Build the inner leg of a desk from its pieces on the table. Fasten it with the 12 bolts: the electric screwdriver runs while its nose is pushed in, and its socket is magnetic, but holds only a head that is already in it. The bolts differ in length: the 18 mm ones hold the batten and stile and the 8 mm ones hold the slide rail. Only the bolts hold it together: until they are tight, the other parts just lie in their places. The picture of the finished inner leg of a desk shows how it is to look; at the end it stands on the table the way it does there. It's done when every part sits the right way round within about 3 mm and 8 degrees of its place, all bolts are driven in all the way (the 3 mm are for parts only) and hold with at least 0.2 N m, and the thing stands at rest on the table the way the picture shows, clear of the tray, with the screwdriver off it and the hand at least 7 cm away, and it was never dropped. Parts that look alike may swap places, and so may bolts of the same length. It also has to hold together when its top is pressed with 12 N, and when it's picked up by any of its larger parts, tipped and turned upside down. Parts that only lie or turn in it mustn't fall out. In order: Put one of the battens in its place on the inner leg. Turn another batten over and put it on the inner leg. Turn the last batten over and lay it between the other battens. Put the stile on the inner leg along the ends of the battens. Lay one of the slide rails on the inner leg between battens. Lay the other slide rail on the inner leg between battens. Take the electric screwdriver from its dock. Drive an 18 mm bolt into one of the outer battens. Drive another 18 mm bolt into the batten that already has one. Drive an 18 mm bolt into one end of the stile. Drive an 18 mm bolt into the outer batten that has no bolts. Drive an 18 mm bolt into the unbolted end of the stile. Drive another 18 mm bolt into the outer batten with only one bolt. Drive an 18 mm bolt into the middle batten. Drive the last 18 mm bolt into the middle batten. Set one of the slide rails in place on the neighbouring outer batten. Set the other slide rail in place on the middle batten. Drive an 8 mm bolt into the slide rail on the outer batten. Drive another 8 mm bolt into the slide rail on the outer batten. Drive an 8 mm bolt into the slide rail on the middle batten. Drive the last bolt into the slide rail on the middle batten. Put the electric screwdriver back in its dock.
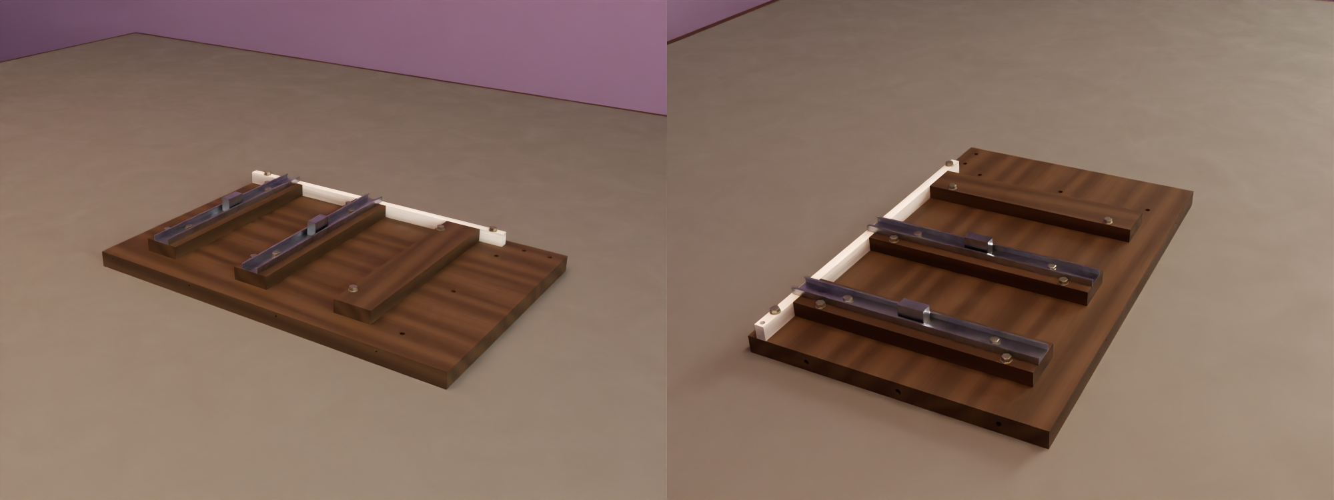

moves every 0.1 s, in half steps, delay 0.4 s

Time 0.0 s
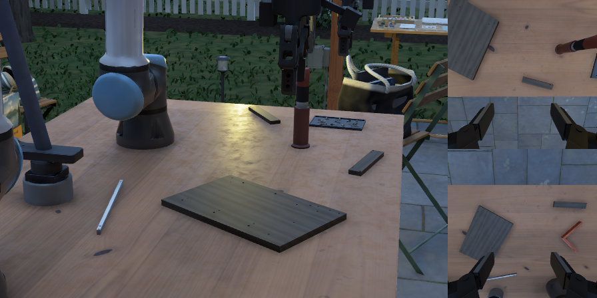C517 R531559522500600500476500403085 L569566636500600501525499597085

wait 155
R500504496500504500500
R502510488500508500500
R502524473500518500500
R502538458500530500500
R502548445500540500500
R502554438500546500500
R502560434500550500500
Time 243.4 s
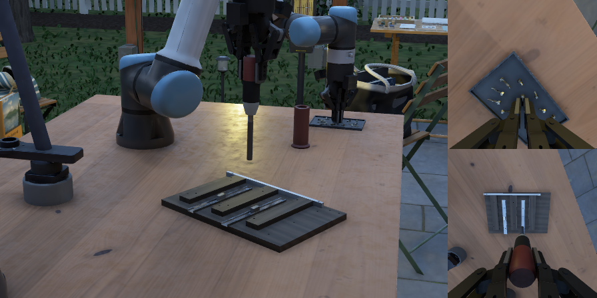C517 R516564571499600499572500431031 L584632740500600500584500555005

hold
L500504500
hold
hold
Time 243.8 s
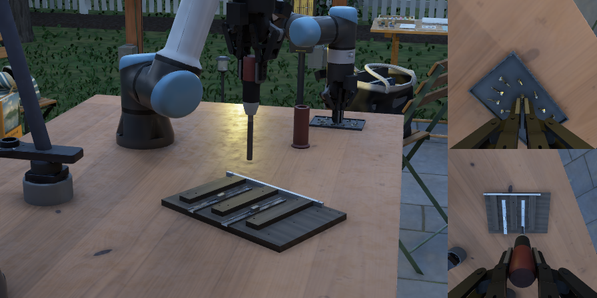C517 R516564571499600499572500431031 L585632739500600500584500555004

L500498500501500502495
hold
L500504500
hold
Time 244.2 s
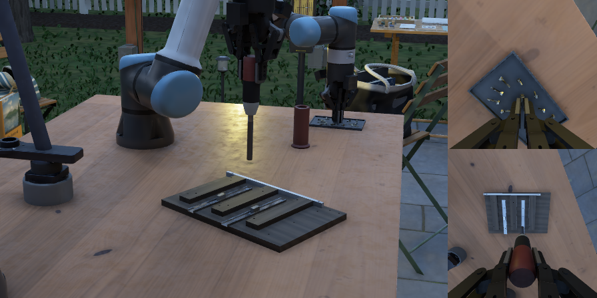C517 R516564571499600499572500431031 L585632739500600500584500555004

hold
hold
hold
hold
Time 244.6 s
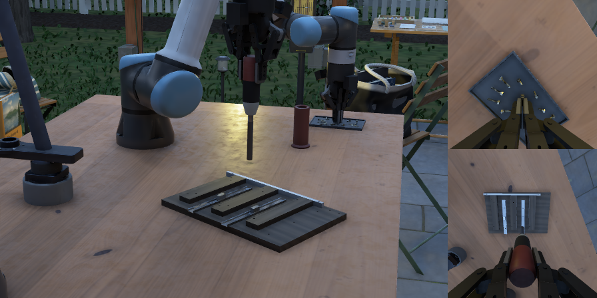C517 R516564571499600499572500431031 L585632739499600500584500555002

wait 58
R503498503 L500502500
R505498507 L500500500
R505498507 L500492500
L498482501
L498466496500498500500
L497454493498496501500
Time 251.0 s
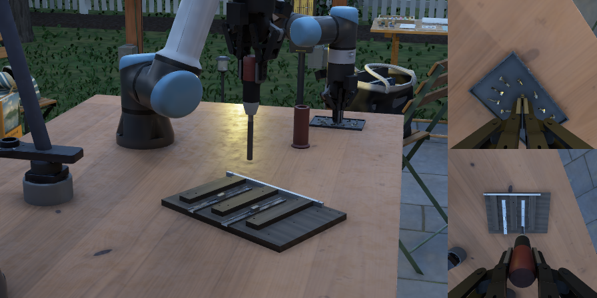C517 R517564571499600499572500431031 L585632740499600500584500555002

L492450477496492506500
L484454457492484512500
L477462436489476520500
L471470421487472525500
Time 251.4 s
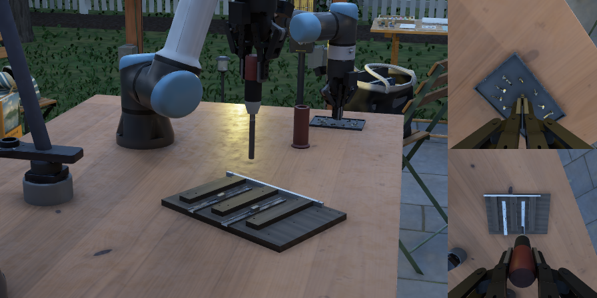C517 R517564572499600499572500431031 L584628739499600500583500555002

L467478414486470528500
L466478410487468530500
L466476406487466532500
L468474405488468533500
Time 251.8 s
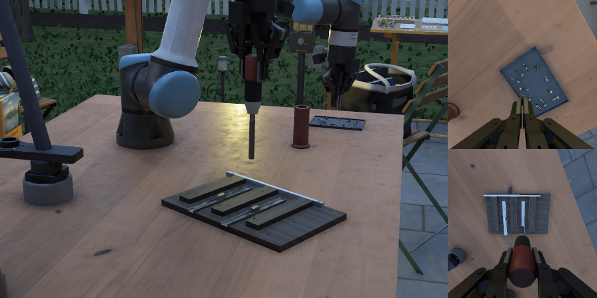C517 R517564572499600499572500431031 L581618730492600495576509564002

L470476404491468534500
L470478404492468536500
L469480407494470537500
L466480406494470537500
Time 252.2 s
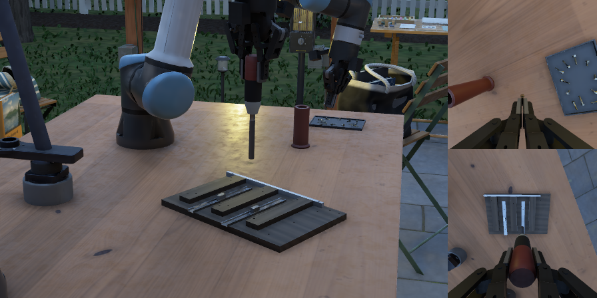C517 R517564572499600499572500431031 L574613711475595483555529578002

L465488404496470541500
L468496405497470543500
R512498512 L468506405498470546500
R527496532 L470510404501470548500
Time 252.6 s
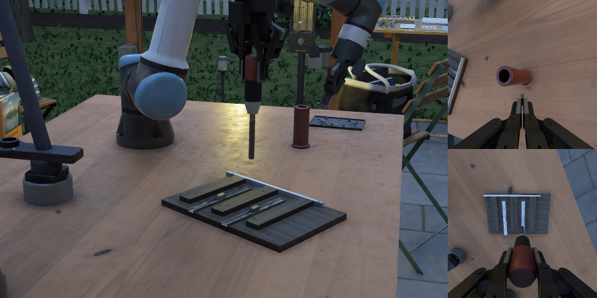C517 R517564572499600499572500431031 L568608691457586471527543587002

R541496550 L471514406502474551500
R549492559 L471514408504476550500
R555492563502500499500 L470512409505476552500
R559490566 L467508408508478553500
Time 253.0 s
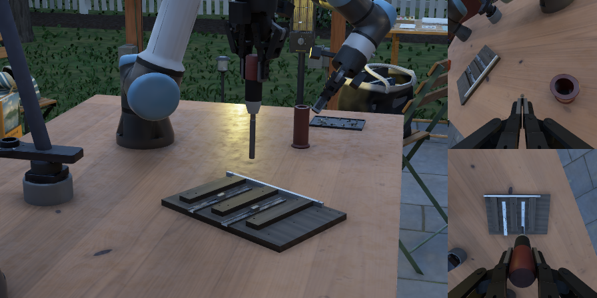C517 R518564573500600499572500431031 L560606670441570459493546588002

R559492566501500497500 L467510408508482553500
R559494566 L470512410508486553500
R556494565 L474510420508488549500
R558494564 L479508431507492541500
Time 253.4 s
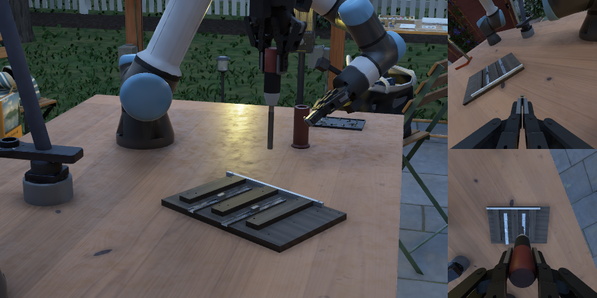C517 R528562585499600499572500431031 L554609650428547450462534586002

R551494559 L486506452505494526500
R545496548 L491506473503496516500
R532496534 L497504488
R519498518
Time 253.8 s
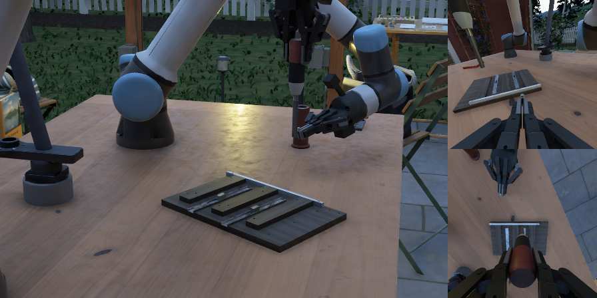C517 R541561600500600498572499431031 L548610631420522444445510583002

R508498508
L500500500
hold
hold
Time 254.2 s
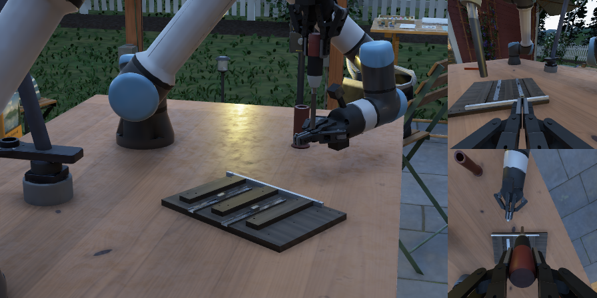C517 R551560610500600499572499431031 L546611624419512442442500582002

hold
R500498500
hold
hold
hold
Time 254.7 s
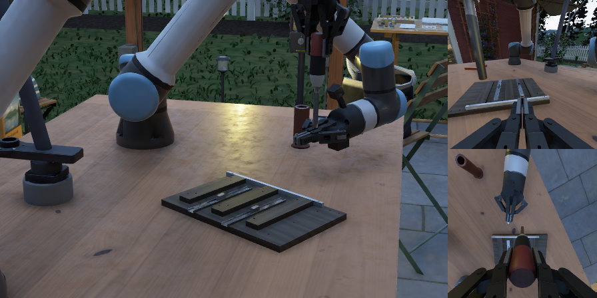C517 R552560611500600499572499431031 L546611624419512442442500581002

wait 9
R498498501
R496500506
R492502512
R484504524
R477504534
R473506538
R474508535
R476510530
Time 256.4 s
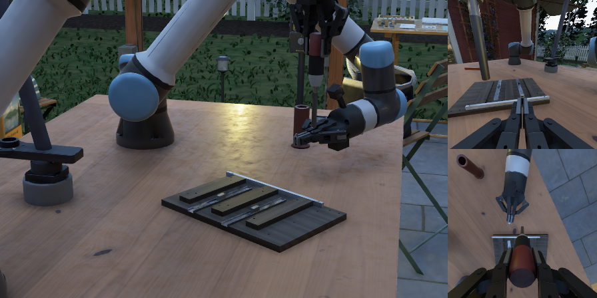C517 R551560613500600499572499431031 L546611624419512442442500581002

R485512522
R492510512
R497506503
hold
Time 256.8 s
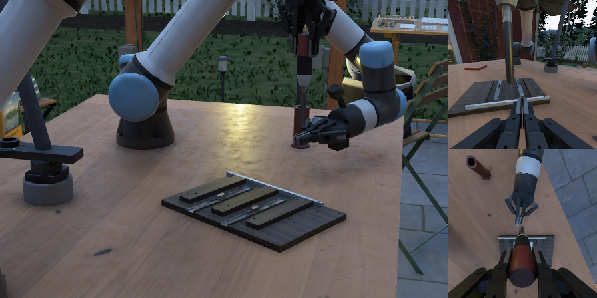C517 R545562620501600499572499431031 L546611624419512442442500581002

hold
hold
R500500500
hold
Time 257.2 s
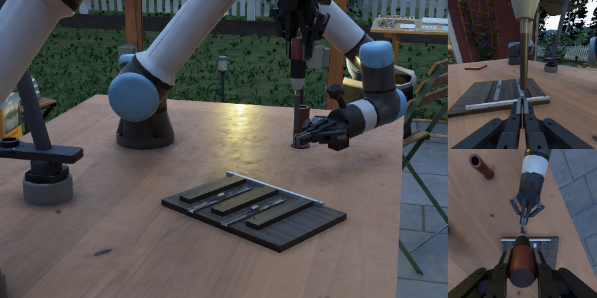C517 R543564623500600499572499431031 L546611624419512442442500581002

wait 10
R499500498
R501502497
R501506497 L500498500
R502512499
R502512499
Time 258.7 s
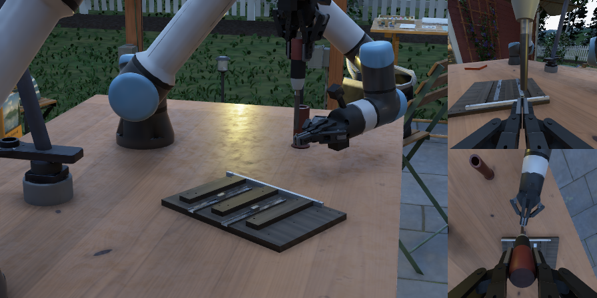C517 R543565623500600499572499431031 L546611624419512442442500581002

R502512499
R499510498
R499514498 L500498500501500502500
R500516500
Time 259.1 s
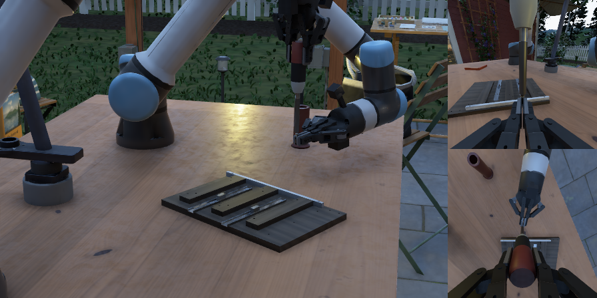C517 R543567623500600499572499431031 L546611624419512442442500581002

R500514500
R500512500
R500510500
hold
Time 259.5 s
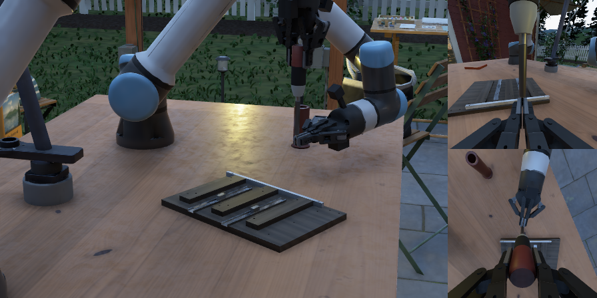C517 R543568623501600499572499431031 L546612624419513442442500581002

R500504500
R500502500
R497500499
R497498499
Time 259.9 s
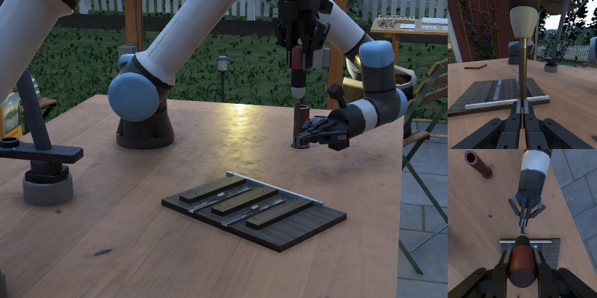C517 R543569623500600499572499431031 L546612624419513443442500581002

hold
hold
hold
hold
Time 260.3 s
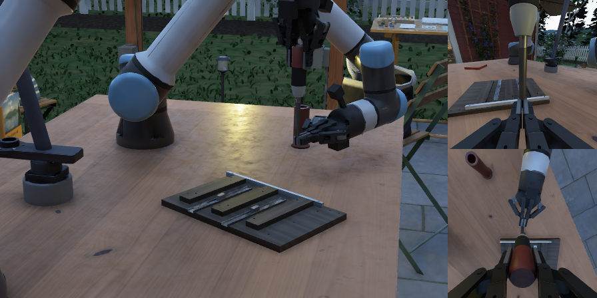C517 R543568623501600500572499431031 L546611624419512442442500581001

hold
L500500500500500500514
L500500500500500500505
hold
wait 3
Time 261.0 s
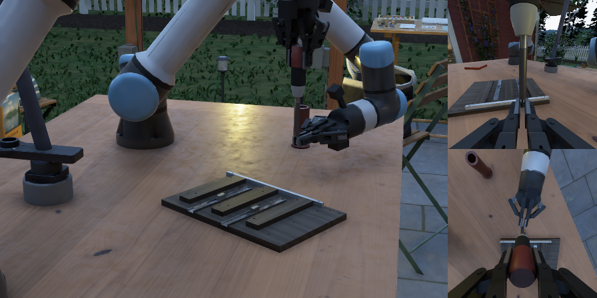C517 R543569623500600499572499431031 L546611624419512442442500581021

R500496500
R500488500
R500480500
R500478500
R500484500
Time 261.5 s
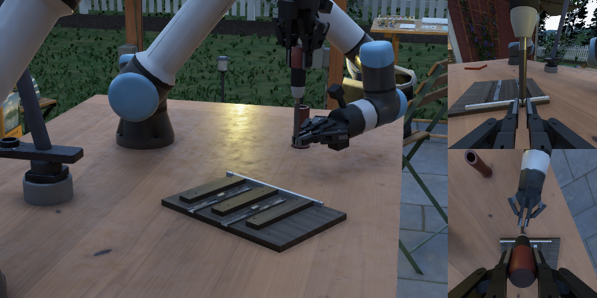C517 R543569623500600499572499431031 L546611624419512442442500581011

R501490502
hold
hold
hold
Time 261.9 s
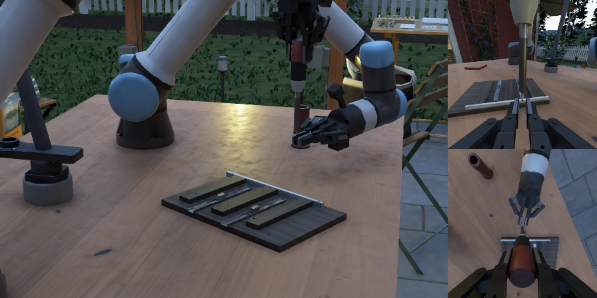C517 R543565623500600499572499431031 L546611624419512442442500581011

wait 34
R499498498 L501500502
R497496499 L503498503
R492494497 L510498509
R481494491 L519498520501500497500
R465498478 L528496534503500492496
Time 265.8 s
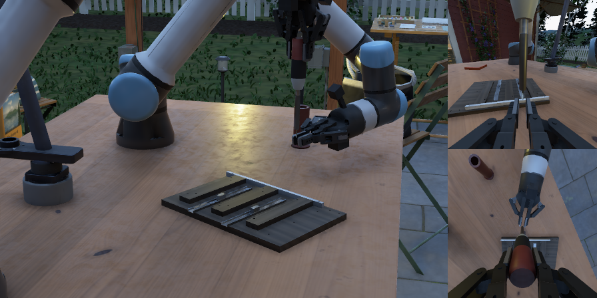C517 R543564623500600499572499431031 L546611624419512442442500581011

R442502466 L531492552509500485500
R425510458 L531490567514500477500
R413516455 L531488582519500468500
R410518453 L530488590522502465500
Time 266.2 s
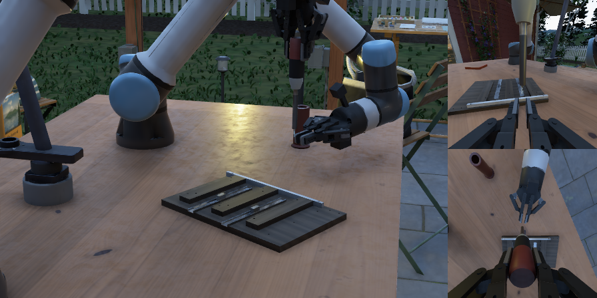C517 R541564622500600499572499431031 L548611626419513442442500581011

R408518452 L527488593525502461500
R410518452501500502500 L526488591525502461500
R410520452 L529486592525502461500
R408520452 L532488595525502461500
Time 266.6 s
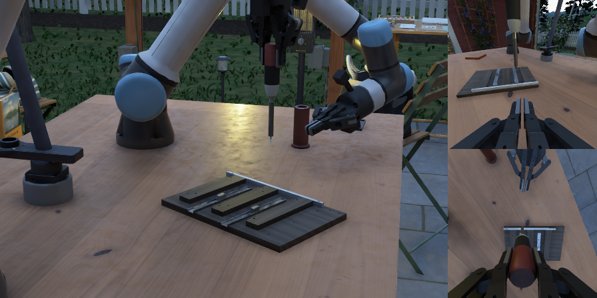C517 R526567613501600499572499431031 L554609640423531444442502581004

R411520455 L530490596525502461500
R422522460 L526494596527502460500
R440528467 L526502596527502460500
R462530477 L525512594525504463500
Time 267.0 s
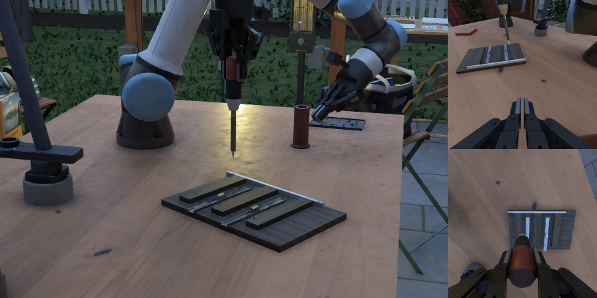C517 R506571603500600500572500431031 L560607660436560452443504582004

R481528486 L527520593525504463500
R493522494 L530524591527502462500
R497514499 L531526593527502462500
R501506502 L529526594527504462500
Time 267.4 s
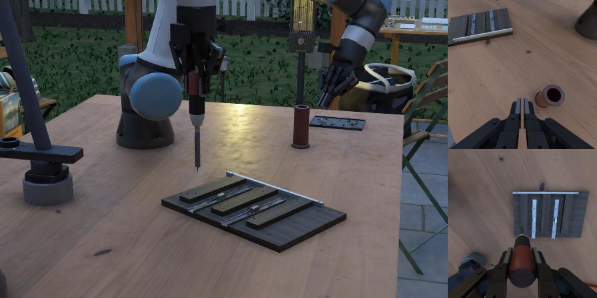C517 R490577594500600500572500431031 L567605681456583466444505583004

L528526595527504462500
L527526593527502462500
L528526590527502462500
L525528585526502465500
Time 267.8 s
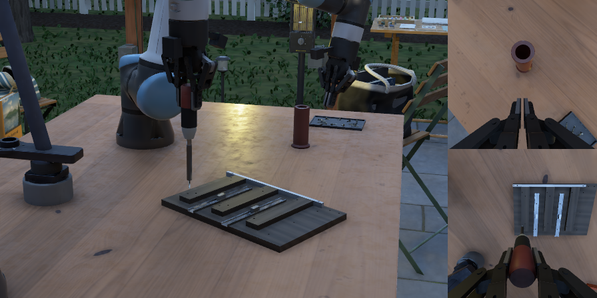C517 R487583592500600500572500431031 L573610702479596483447504585004

L521534569520502472500
L514536548515502478500
L507536527510502487500
L504528509506500493500
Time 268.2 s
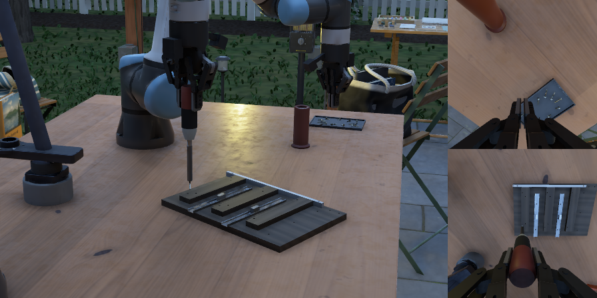C517 R487583592500600500572500431031 L579616722505600501449502586004

L501520502503500497500
hold
L500504500
hold
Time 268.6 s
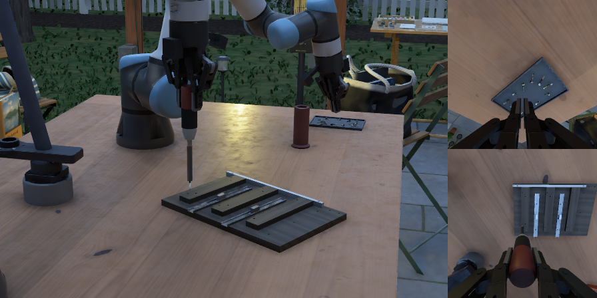C517 R487583592500600500572500431031 L582623733521597512451500587004

hold
hold
hold
hold
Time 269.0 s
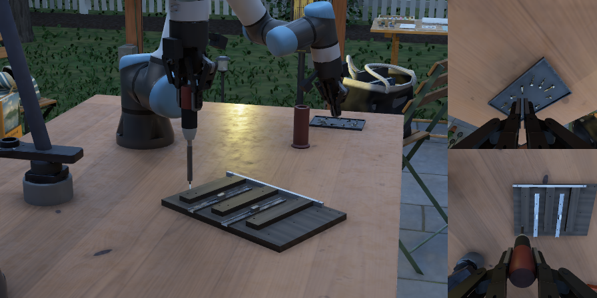C517 R487583592500600500572500431031 L582625734522597513451500587004

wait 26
R497500499 L500504500
R497500497 L498510501
R494500496 L498516501
R493502494 L500520500
R494504496 L502520499
R497504499 L500516500
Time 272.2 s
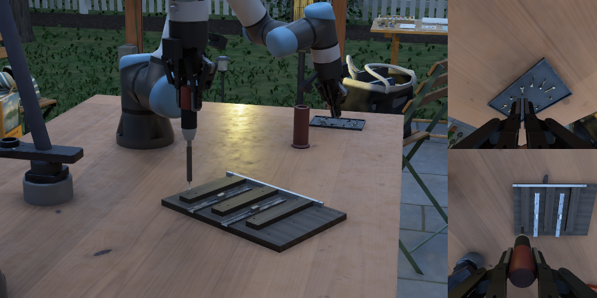C517 R487583592500600500572500431031 L582626734522597513451500587004

R500504500 L500508500497500508500
R500506500 L497506499489500520500
R500506500 L497504497484500529500
L497502499483500531500
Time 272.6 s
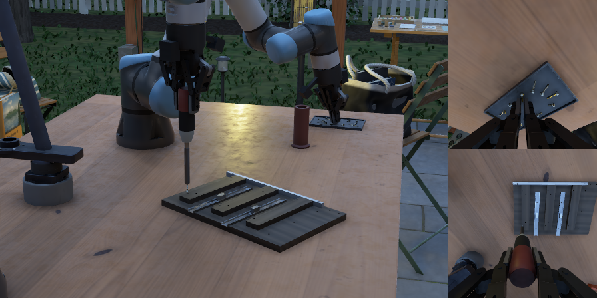C517 R486584591500600500572500431031 L582630734522597513451500587004

R500502500 L499502498488500523500
hold
L501500502
L503500501498500501500
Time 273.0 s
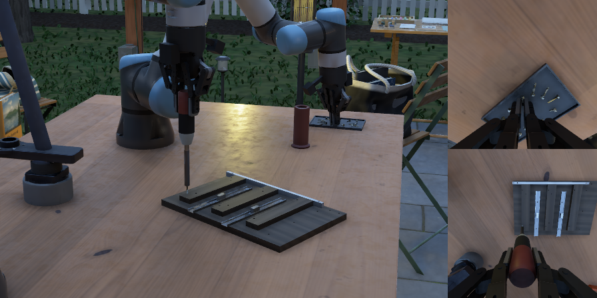C517 R486585591500600500572500431031 L582632733507600505451499587004

hold
hold
hold
hold
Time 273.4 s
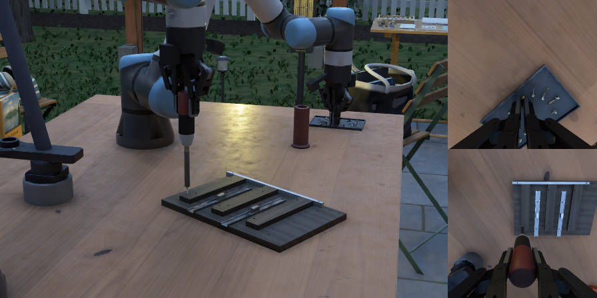C517 R486585591500600500572500431031 L582632733500600501451499587004

hold
hold
hold
hold
